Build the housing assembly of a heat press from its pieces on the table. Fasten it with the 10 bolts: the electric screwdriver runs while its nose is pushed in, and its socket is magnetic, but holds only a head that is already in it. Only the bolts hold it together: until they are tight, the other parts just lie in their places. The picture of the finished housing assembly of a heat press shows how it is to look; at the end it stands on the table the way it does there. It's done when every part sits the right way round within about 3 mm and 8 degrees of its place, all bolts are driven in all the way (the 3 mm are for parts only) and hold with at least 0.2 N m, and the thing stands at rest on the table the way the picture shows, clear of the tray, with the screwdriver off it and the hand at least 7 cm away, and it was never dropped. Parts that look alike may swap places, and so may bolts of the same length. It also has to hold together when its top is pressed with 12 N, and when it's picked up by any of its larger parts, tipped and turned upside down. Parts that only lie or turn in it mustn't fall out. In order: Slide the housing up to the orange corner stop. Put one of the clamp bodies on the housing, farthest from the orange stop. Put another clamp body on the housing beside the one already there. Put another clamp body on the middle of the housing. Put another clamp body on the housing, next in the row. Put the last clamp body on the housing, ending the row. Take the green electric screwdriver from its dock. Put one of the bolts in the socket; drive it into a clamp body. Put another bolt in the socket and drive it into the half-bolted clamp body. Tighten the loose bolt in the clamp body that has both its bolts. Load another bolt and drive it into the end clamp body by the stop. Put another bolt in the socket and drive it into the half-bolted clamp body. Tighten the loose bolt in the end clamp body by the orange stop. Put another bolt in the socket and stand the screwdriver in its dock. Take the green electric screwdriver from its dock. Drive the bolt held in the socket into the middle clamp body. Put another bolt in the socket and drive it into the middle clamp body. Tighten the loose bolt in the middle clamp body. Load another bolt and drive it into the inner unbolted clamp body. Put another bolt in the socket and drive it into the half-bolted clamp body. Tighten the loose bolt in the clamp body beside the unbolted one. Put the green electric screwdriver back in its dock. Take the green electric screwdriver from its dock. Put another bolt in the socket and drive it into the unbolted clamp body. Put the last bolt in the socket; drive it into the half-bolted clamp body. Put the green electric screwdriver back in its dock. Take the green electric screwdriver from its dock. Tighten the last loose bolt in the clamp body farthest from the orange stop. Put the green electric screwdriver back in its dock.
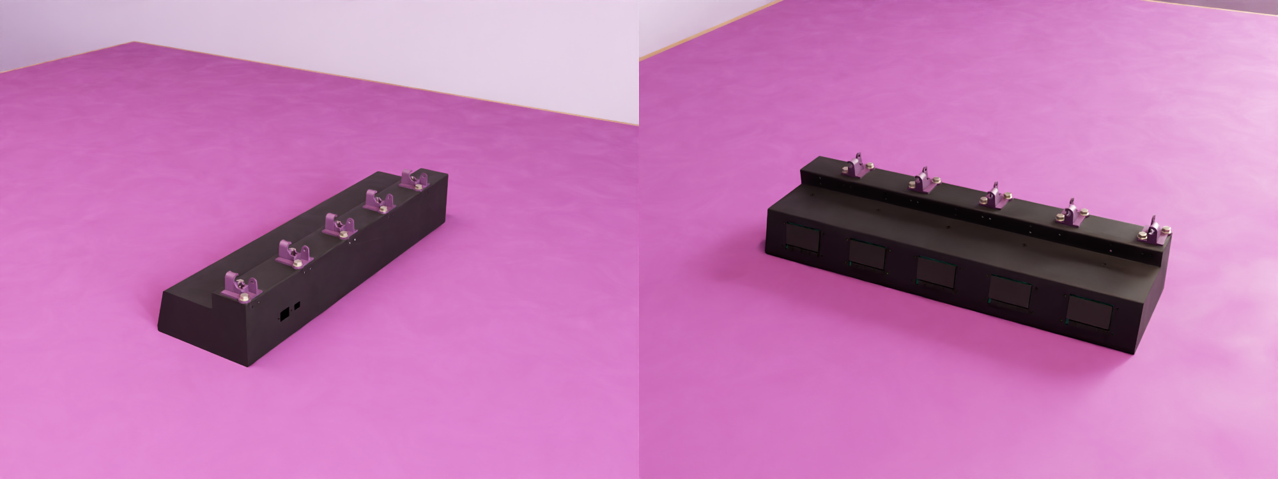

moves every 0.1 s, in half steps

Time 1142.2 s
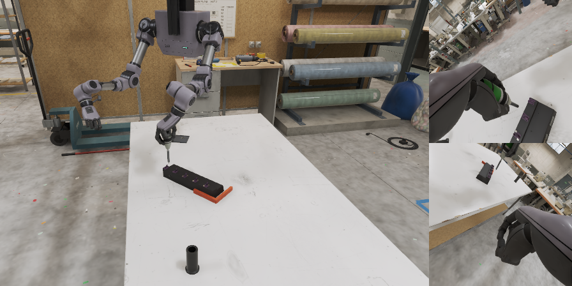C527 R343676624501600500559499419000t515541608i521550609m505543570r489541562l473538556e372627707 L450656555506600505593492537028t514475624i522432625m505432625r488457556l472460551e486612638

Li500518494m499518492
Li500518494m499518492
Li500518494m499518492
Li500518494m499518492
Li500518494m499518492
Li500518494m499518492
Li500518494m499518492
Li500518494m499518492
Li500518494m499518492
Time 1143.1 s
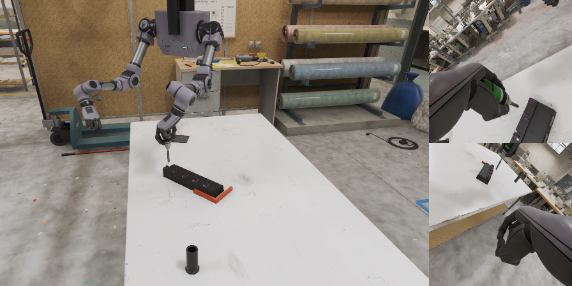C527 R343676624501600500559499419000t515541608i521550609m505543570r489541562l473538556e372627707 L450656555506600505593492537028t514475624i522432625m505432625r488457556l472460551e486612638

Li500518494m499518492
Li500518494m499518492
Li500518494m499518492
Li500518494m499518492
Li500518494m499518492
Li500518494m499518492
Li500518494m499518492
Li500518494m499518492
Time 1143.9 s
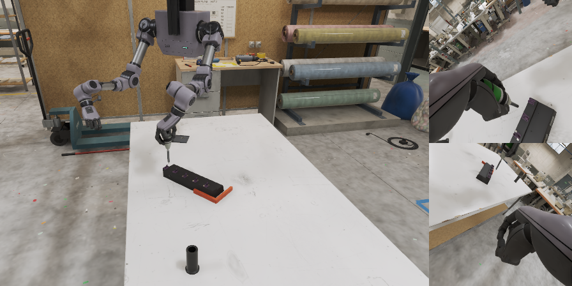C527 R343676624501600500559499419000t515541608i521550609m505543570r489541562l473538556e372627707 L450656555506600505593492537028t514475624i522432625m505432625r488457556l472460551e486612638

L503502500i500518494m499518492
L507510501i500518494m499518492
L513520501i500518494m499518492
L516532501i500518494m499518492
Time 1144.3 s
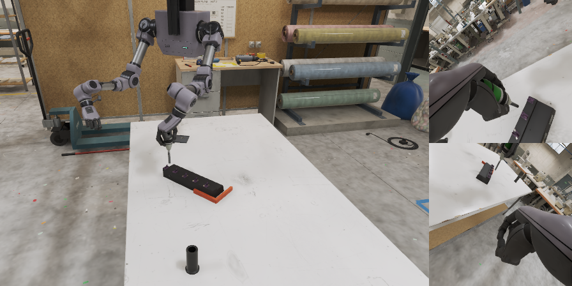C527 R343676624501600500559499419000t515541608i521550609m505543570r489541562l473538556e372627707 L452658556506600505593492537028t514475624i522432625m505432625r488457556l472460551e487613638

L518538500i500518494m499518492
L516536501499500499500i500518494m499518492
L511526499i500518494m499518492
L504512501i500518494m499518492
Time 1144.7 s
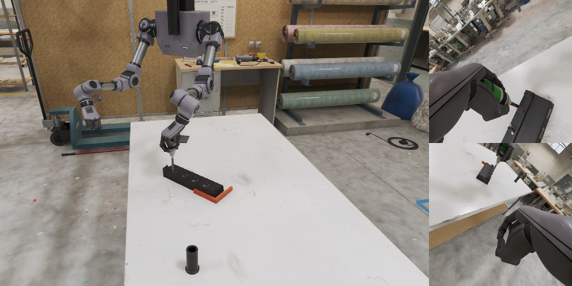C527 R343676624501600500559499419000t515541608i521550609m505543570r489541562l473538556e372627707 L455666556507600504593492537028t514475624i522432625m505432625r488457556l472460551e489614639

L500502500i500518494m499518492
Li500518494m499518492
Li500518494m499518492
L501498499i500518494m499518492
Li500518494m499518492
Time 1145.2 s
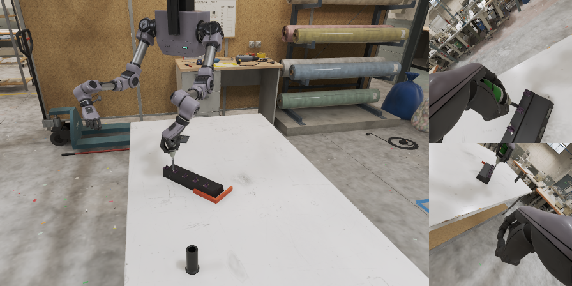C527 R343676624501600500559499419000t515541608i521550609m505543570r489541562l473538556e372627707 L455667556507600504593492537028t514475624i522432625m505432625r488457556l472460551e489615639

Li500518494m499518492
Li500518494m499518492
Li500518494m499518492
Li500518494m499518492
Li500518494m499518492
Li500518494m499518492
Li500518494m499518492
Li500518494m499518492
Li500518494m499518492
Li500518494m499518492
Li500518494m499518492
Li500518494m499518492
Li500518494m499518492
Li500518494m499518492
Li500518494m499518492
Li500518494m499518492
Li500518494m499518492
Li500518494m499518492
Li500518494m499518492
Li500518494m499518492
Li500518494m499518492
Li500518494m499518492
Li500518494m499518492
Li500518494m499518492
Li500518494m499518492
Li500518494m499518492
Li500518494m499518492
Li500518494m499518492
Li500518494m499518492
Li500518494m499518492
Li500518494m499518492
Li500518494m499518492
Li500518494m499518492
Li500518494m499518492
Li500518494m499518492
Li500518494m499518492
Li500518494m499518492
Li500518494m499518492
Li500518494m499518492
Li500518494m499518492
Li500518494m499518492
L497498500i500518494m499518492
L494498500i500518494m499518492
L496500499i500518494m499518492
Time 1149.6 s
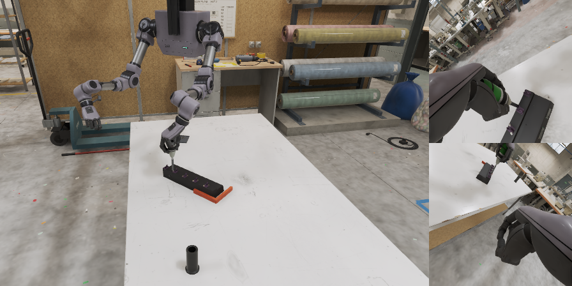C527 R343676624501600500559499419000t515541608i521550609m505543570r489541562l473538556e372627707 L455667556507600504593492537028t514475624i522432625m505432625r488457556l472460551e489615639

Li500518494m499518492
L499500499i500518494m499518492
Li500518494m499518492
L500500500i500518494m499518492
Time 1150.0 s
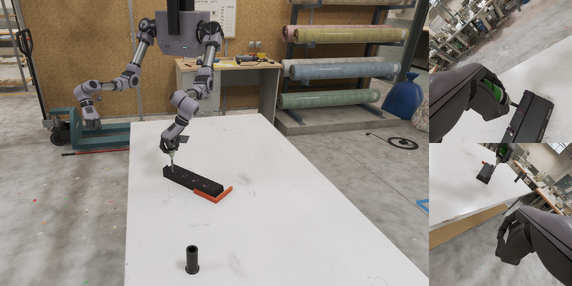C527 R343676624501600500559499419000t515541608i521550609m505543570r489541562l473538556e372627707 L455668556507600504593492537028t514475624i522432625m505432625r488457556l472460551e489614639

L500500500i500518494m499518492
L501500499i500518494m499518492
L500500497i500518494m499518492
L500500497i500518494m499518492
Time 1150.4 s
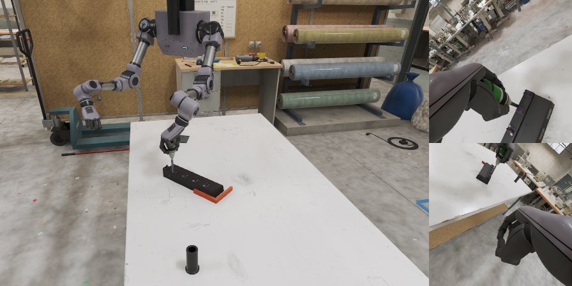C527 R343676624501600500559499419000t515541608i521550609m505543570r489541562l473538556e372627707 L455668556507600504593492537028t514475624i522433625m505432625r488457556l472460551e489614639

L500498500i500518494m499517492
Li500518494m499517492
Li500518494m499518492
Li500518494m499518492
Li500518494m499518492
Li500518494m499518492
Li500518494m499518492
Li500518494m499518492
Li500518494m499518492
Li500518494m499518492
Li500518494m499518492
Li500518494m499518492
Li500518494m499518492
Li500518494m499518492
Li500518494m499518492
Li500518494m499518492
Li500518494m499518492
Li500518494m499518492
Li500518494m499518492
Li500518494m499518492
Li500518494m499518492
Li500518494m499518492
L501496499i500518494m499518492
Li500518494m499518492
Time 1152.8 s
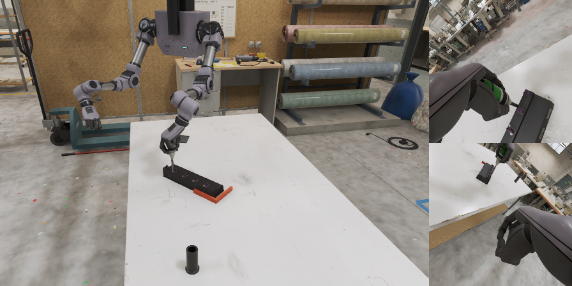C527 R343676624501600500559499419000t515541608i521550609m505543570r489541562l473538556e372627707 L455668556507600504593492537028t514475624i522432625m505432625r488457556l472460551e489614639

Li500518494m499518492
L500496500i500518494m499518492
L501496501i500518494m499518492
Li500518494m499518492
L501500499i500518494m499518492
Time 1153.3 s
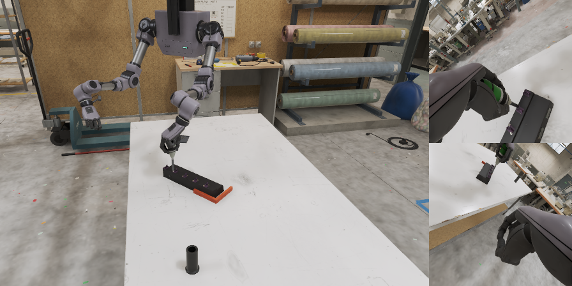C527 R343676624501600500559499419000t515541608i521550609m505543570r489541562l473538556e372627707 L455668556507600504593492537028t514475624i522432625m505432625r488457556l472460551e489615639

Li500518494m499518492
L499500499i500518494m499518492
L499500499i500518494m499518492
L499500499i500518494m499518492
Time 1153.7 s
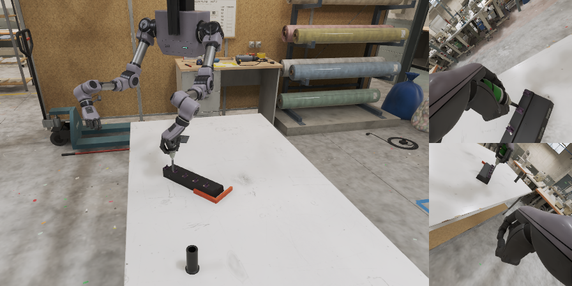C527 R343676624501600500559499419000t515541608i521550609m505543570r489541562l473538556e372627707 L455668556507600504593492537028t514475624i522432625m505432625r488457556l472460551e489615639

Li500518494m499518492
L499498499i500518494m499518492
L497500500i500518494m499518492
L499500499i500518494m499518492
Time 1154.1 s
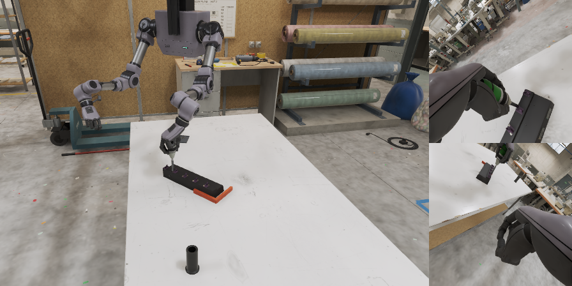C527 R343676624501600500559499419000t515541608i521550609m505543570r489541562l473538556e372627707 L455668556507600504593492537028t514475624i522432625m505432625r488457556l472460551e489614639

Li500518494m499518492
L500498497i500518494m499518492
L499500499i500518494m499518492
L500500500i500518494m499518492
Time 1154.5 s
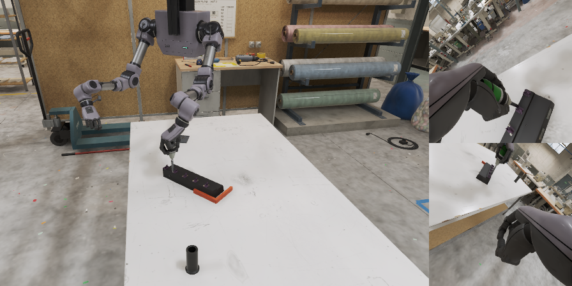C527 R343676624501600500559499419000t515541608i521550609m505543570r489541562l473538556e372627707 L455669556507600504593492537028t514475624i522432625m505432625r488457556l472460551e488614639

L500500500i500518494m499517492
Li500518494m499518492
L500498500i500518494m499518492
Li500518494m499518492
Li500518494m499518492
Li500518494m499518492
Li500518494m499518492
Li500518494m499518492
Li500518494m499518492
Li500518494m499518492
Li500518494m499518492
Li500518494m499518492
Li500518494m499518492
Li500518494m499518492
Li500518494m499518492
Li500518494m499518492
Li500518494m499518492
Li500518494m499518492
Li500518494m499518492
Li500518494m499518492
Li500518494m499518492
Li500518494m499518492
Li500518494m499518492
Li500518494m499518492
Li500518494m499518492
Li500518494m499518492
Li500518494m499518492
Li500518494m499518492
Li500518494m499518492
Li500518494m499518492
Li500518494m499518492
Li500518494m499518492
Li500518494m499518492
Li500518494m499518492
Li500518494m499518492
Li500518494m499518492
Li500518494m499518492
Li500518494m499518492
Li500518494m499518492
Li500518494m499518492
Li500518494m499518492
Li500518494m499518492
Li500518494m499518492
L503498500i500518494m499518492
L504498501i500518494m499518492
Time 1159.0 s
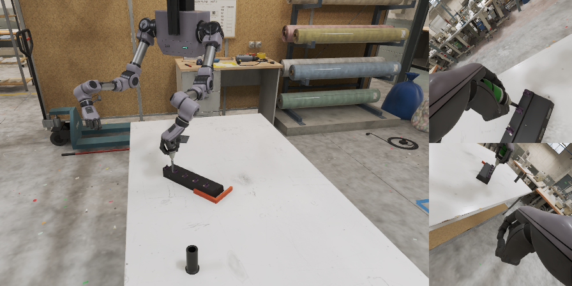C527 R343676624501600500559499419000t515541608i521550609m505543570r489541562l473538556e372627707 L455669556507600504593492537028t514475624i522432625m505432625r488457556l472460551e489614639

L501498501i500518494m499518492
L499498501i500518494m499518492
L496498499i500518494m499517492
Li500518494m499517492
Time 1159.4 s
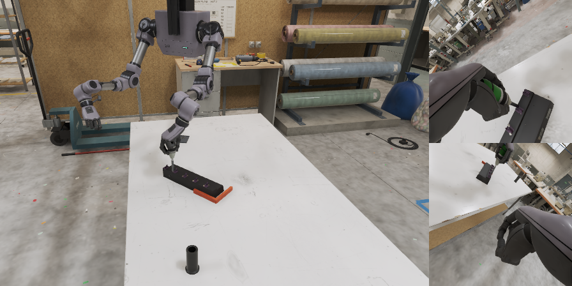C527 R343676624501600500559499419000t515541608i521550609m505543570r489541562l473538556e372627707 L455669556507600504593492537028t514475624i522432625m505432625r488457556l472460551e489615639

L498500496i500518494m499518492
L503500497i500518494m499518492
L504500501i500518494m499518492
L504500504i500518494m499518492
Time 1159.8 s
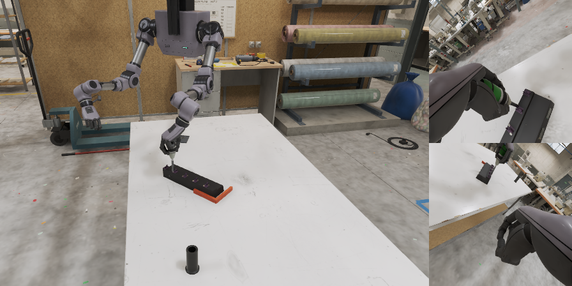C527 R343676624501600500559499419000t515541608i521550609m505543570r489541562l473538556e372627707 L455669556507600504593492537028t514475624i522432625m505432625r488457556l472460551e489614639

L502500504i500518494m499518492
L497498503i500518494m499518492
L497498500i500518494m499518492
L496498499i500518494m499518492
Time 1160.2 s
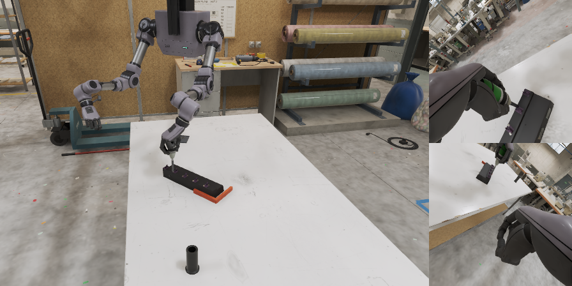C527 R343676624501600500559499419000t515541608i521550609m505543570r489541562l473538556e372627707 L455669556507600504592492537028t514475624i522433625m505432625r488457556l472460551e489615640

L499498499i500518494m499518492
L500498500i500518494m499517492
Li500518494m499517492
Li500518495m499517493
Li500518495m499517493
Li500518495m499517493
Lt504470490i500517495m499517493
Lt503471490i500516494m499516493
Lt503473491i500516495m499515494
Lt503474492i500515495m499515494
Li500515496m499515494
Li500515496m499515494
Li500515496m499515494
Lt504472491i500516495
Lt504471490i500516495m499516493
Lt504470490i500517495m499516493
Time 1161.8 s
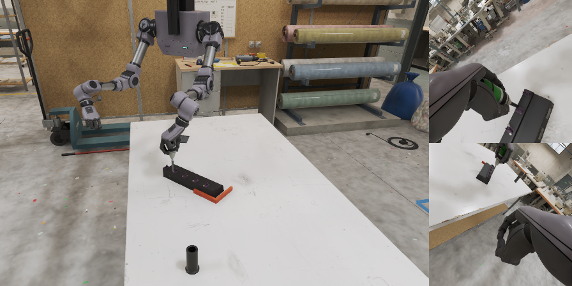C527 R343676624501600500559499419000t515541608i521550609m505543570r489541562l473538556e372627707 L455669556507600504593492537028t514475624i522433625m505432625r488457556l472460551e489615639

Lt504469489i500517494
Li500517494m499517493
Li500517494m499517493
Li500517495m499517493
Lt504467488i499518494m499518492
Li499518494m499518492
Li499518494m499518492
Li499518494m499518492
Lt504468488i500518494m499518492
Li500518494m499517492
Li500518494m499517492
Li500518494m499517492
Li500518494m499518492
Li500518494m499517492
Li500518494
Lt504469489i500518495m499517493
Li500517494m499517493
Li500517494m499517493
Lt504470490i500517495m499516493
Li500517495m499516493
Li500517495m499517493
L499500501t504471490i500516495m499516493
L499504501t504472491i500516495m499516494
L500506503t504471490i500516495m499516493
L500506503i500516495m499516493
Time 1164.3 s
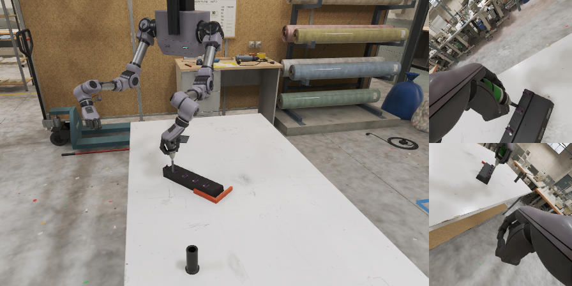C527 R343676623501600500559499419000t515541608i521550609m505543570r489541562l473538556e372627707 L455669556507600504592492537028t514475624i522432625m505432625r488457556l472460551e489615640

L499510504i500516495m499516493
L500512503t504470489i500517494m499517493
Lt504469489i500517494m499517493
L502508504i500517495m499517493
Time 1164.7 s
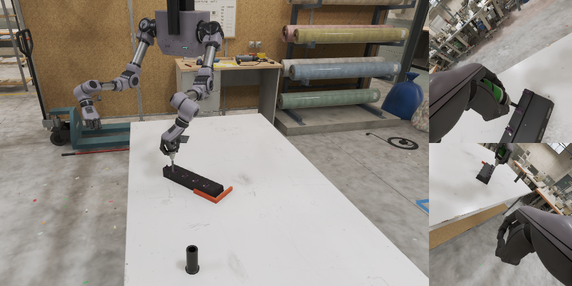C527 R343676623501600500559499419000t515541608i521550609m505543570r489541562l473538556e372627707 L455670556507600504592492537028t514475624i522433625m505432625r488457556l472460551e489615640

Lt504467488i500518494m499517492
Li500518494m499517492
Li500518494
Lt505468488i500518494
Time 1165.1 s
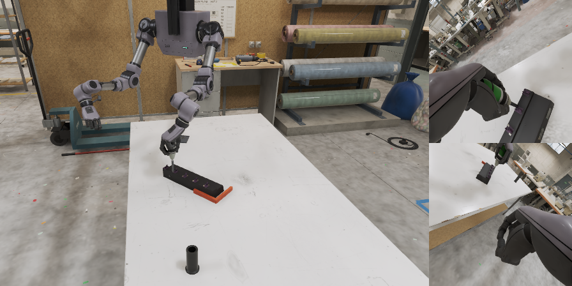C527 R343676623501600500559499419000t515541608i521550609m505543570r489541562l473538556e372627707 L455670556507600504592492537028t514475624i522433625m505432625r488457556l472460551e489615640

Li500518494
Li500518494
Lt504467488i500518494m499517493
Li499518494m499517493
